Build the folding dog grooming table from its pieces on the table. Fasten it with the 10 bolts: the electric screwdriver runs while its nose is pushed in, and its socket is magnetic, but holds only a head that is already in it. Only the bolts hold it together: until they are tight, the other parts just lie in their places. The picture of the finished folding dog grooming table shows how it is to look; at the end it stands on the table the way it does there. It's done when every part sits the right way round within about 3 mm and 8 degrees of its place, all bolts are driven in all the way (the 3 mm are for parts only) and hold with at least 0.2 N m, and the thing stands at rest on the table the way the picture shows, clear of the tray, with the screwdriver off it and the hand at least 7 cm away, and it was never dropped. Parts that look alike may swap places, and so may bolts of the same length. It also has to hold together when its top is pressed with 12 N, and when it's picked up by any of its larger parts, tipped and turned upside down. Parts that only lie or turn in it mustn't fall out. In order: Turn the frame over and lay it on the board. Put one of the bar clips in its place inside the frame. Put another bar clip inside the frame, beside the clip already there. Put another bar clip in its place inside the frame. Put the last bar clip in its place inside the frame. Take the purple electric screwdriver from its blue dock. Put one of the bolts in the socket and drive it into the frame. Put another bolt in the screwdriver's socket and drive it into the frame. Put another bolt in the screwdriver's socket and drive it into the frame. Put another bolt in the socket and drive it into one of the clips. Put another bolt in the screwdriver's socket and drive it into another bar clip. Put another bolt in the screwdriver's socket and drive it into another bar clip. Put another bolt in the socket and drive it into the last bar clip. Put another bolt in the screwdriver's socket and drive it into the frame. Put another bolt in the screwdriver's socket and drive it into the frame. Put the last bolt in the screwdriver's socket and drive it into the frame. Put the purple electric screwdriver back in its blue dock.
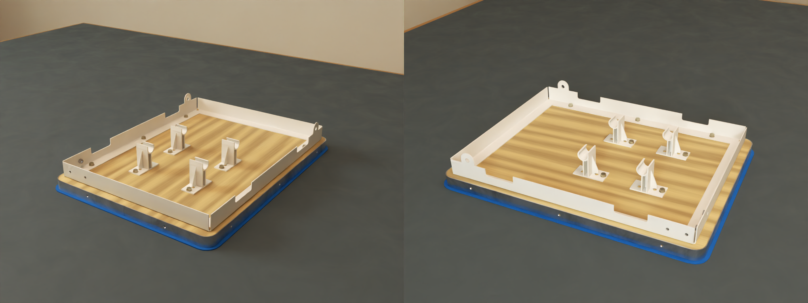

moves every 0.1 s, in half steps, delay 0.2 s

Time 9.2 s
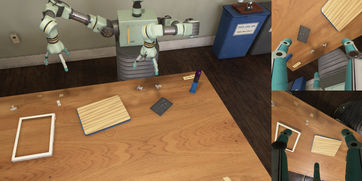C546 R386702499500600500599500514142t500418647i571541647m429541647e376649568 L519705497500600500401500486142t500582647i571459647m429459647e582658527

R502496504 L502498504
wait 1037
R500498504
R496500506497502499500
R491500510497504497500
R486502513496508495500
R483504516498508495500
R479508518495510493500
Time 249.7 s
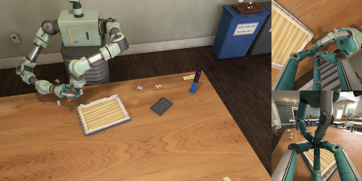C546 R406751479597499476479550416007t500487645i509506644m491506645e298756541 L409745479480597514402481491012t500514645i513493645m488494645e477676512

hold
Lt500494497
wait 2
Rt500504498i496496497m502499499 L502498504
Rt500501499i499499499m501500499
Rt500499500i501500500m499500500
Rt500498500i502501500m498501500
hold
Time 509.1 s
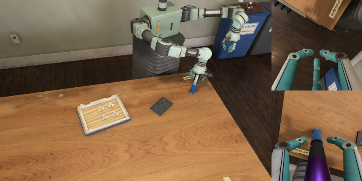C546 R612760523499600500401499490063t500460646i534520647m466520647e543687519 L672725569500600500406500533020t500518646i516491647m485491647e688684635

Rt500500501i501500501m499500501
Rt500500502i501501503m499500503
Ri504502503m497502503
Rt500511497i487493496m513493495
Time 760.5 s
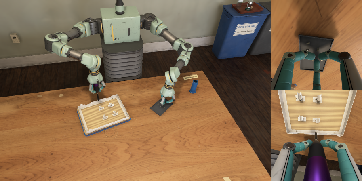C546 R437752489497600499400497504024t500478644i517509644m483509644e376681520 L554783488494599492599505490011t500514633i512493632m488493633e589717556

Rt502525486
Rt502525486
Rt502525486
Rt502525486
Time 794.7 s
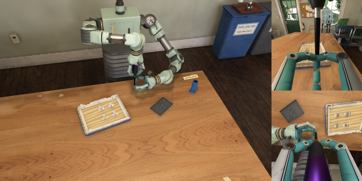C546 R500719497497600500402497521024t500478644i517509644m483509644e433664515 L499751496406507466468450580000t500508631i507496631m494497631e583757579

Rt502525485
Rt502525485
Rt502525485
Rt502525485
Rt502525485
R497498503t502525485
Rt502525485
Rt502525485m522486485
R496498502t502525485
Rt502525485
R498494501t502525485i468479472
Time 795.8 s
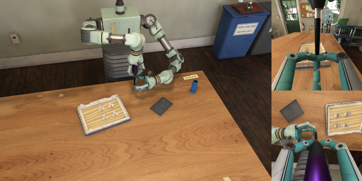C546 R500719497497600500402497521024t500478644i517509644m483509644e433664515 L499751496406507466468450580000t500508631i507496631m494497631e583757579

R498488501t502525485
R498484501t502525485
R497480503t502525485
R495480504t502525485
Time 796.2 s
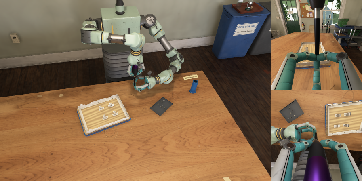C546 R500719496497600500402497521024t500478644i517509644m483509644e433664515 L499751496406507466468450580000t500508631i507496631m494497631e583757579

R495478504t502525485
R494480507t502525485
R493482510t502525485
R494488511t502525485
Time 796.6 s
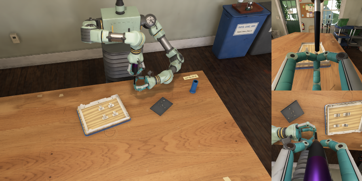C546 R499716496497600500402497521024t500478644i517509644m483509644e433662516 L499751496406507466468450580000t500508631i507496631m494497631e583757579

Rt502525485
Rt502525485
Rt502525485
Rt502525485
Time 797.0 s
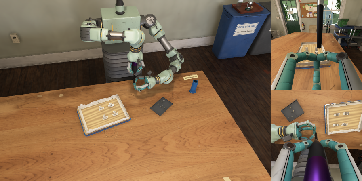C546 R499715498497600500402497521024t500478644i517509644m483509644e433661516 L499751496406507466468450580000t500508631i507496631m494497631e583757579

Rt502525485
Rt502525485
Rt502525485
Rt502525485m523487485
Rt502525485
Rt502525485i469479473
Rt502525485
Rt502525485
Rt502525485
Rt502525485
Rt502525485
Rt502525485
Rt502525485
Rt502525485
Rt502525485
Rt502525485
Rt502525485
Rt502525485
Rt502525485
Rt502525485
Rt502525485
Rt502525485
Rt502525485
Rt502525485
Rt502525485
Rt502525485
Rt502525485
Rt502525485
Rt502525485
Rt502525485
Rt502525485
Rt502525485
Rt502525485
Rt502525485
Rt502525485
Rt502525485
Rt502525485
Rt502525485
Rt502525485
Rt502525485
Rt502525485
Rt502525485
Rt502525485
Rt502525485
Rt502525485
Rt502525485
Rt502525485
Rt502525485
Rt502525485m522487485
Rt502525485
Rt502525485i468479472
Rt502525485
Rt502525485
Rt502525485i469479473
Rt502525485
Rt502525485
Rt502525485i468479472
Rt502525485
Rt502525485
Rt502525485i469479473
Rt502525485
Rt502525485
Rt502525485i468479472
Rt502525485
Rt502525485
Rt502525485i469479473
Rt502525485
Rt502525485
Rt502525485i468479472
Rt502525485
Rt502525485
Rt502525485i469479473
Rt502525485
Rt502525485
Rt502525485i468479472
Rt502525485
Rt502525485
Rt502525485i469479473
R499504498499498498500t502525485
R499512492499494498500t502525485
R499514492500492500500t502525485i468479472
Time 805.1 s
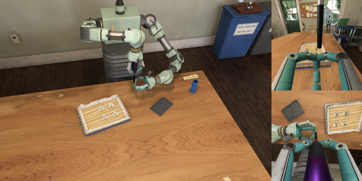C546 R499715498497600500402497521024t500478644i517509644m483509644e433661516 L499751496406507466468450580000t500508631i507496631m494497631e583757579

Rt502525485
Rt502525485
Rt502525485i469479473
Rt502525485 L497496503
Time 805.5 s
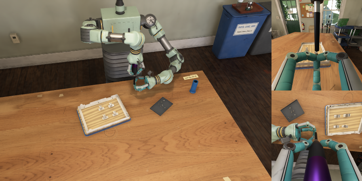C546 R499717496497600500402497517024t500478644i517509644m483509644e433662515 L499751496406507466468450580000t500508631i507496631m494497631e583757579

R496496502t502525485
Rt502525485i468479472
Rt502525485
Rt502525485
Rt502525485i469479473
Rt502525485
Rt502525485
Rt502525485i468479472
Rt502525485
Rt502525485
Rt502525485i469479473
Rt502525485
Rt502525485
R499496503t502525485i468479472
R499498503t502525485
R500502504t502525485
R500508504t502525485i469479473
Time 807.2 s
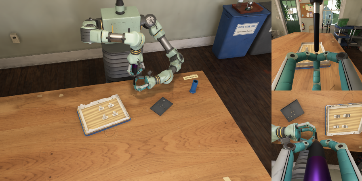C546 R499717496497600500402497517024t500478644i517509644m483509644e433662515 L499751496406507466468450580000t500508631i507496631m494497631e583757579

R497510503t502525485
Rt502525485
R496500502t502525485i468479472
Rt502525485
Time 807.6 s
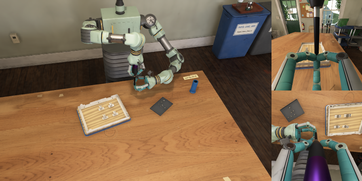C546 R500719496497600500402497517024t500478644i517509644m483509644e433664515 L499751496406507466468450580000t500508631i507496631m494497631e583757579

Rt502525485
Rt502525485
Rt502525485i469479473
Rt502525485
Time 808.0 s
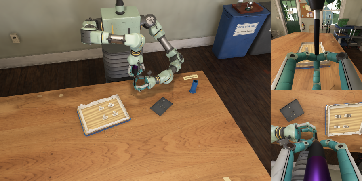C546 R500720496497600500402497517024t500478644i517509644m483509644e433664515 L499751496406507466468450580000t500508631i507496631m494497631e583757579

Rt502525485i469478472
Rt502525485
Rt502525485
Rt502525485i469479473
Rt502525485
Rt502525485i469479472
Rt502525485
Rt502525485
Rt502525485
R498498501t502525485
Rt502525485
Rt502525485
Rt502525485
R497494503t502525485
R497490503t502525485 Li497502498
R497484503t502525485
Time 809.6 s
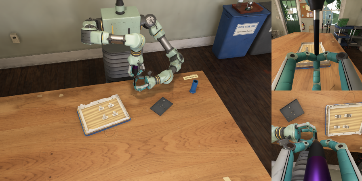C546 R500720496497600500402497517024t500478644i517509644m483509644e433664515 L499751496406507466468450580000t500508631i507496631m494497631e583757579

R497480503t502525485
R497476503t502525485 L498498501499500498500
R496476506t502525485i469479473 Lt500498499
R495480509t502525485 Lt500497498i496503497m504502497
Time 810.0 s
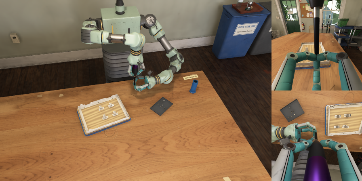C546 R500718496497600500402497517024t500478644i517509644m483509644e433663515 L499751496406507466468450580000t500508631i507496631m494497631e583757579

R496498502t502525485 Li495503497
Rt502525485 Lt500496498i494503496m505503497
Rt502525485i469478472 Lm506503497
Rt502525485 Li494504496
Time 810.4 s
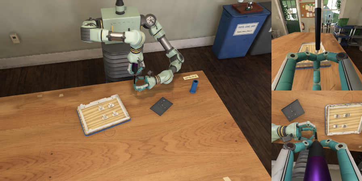C546 R499716497497600500402497517024t500478644i517509644m483509644e433661516 L499751496406507466467450580000t500508631i507496631m494497631e583757579

Rt502525485i469479473 L497496503t500495497m506503496
Rt502525485 L497496503
Rt502525485
Rt502525485
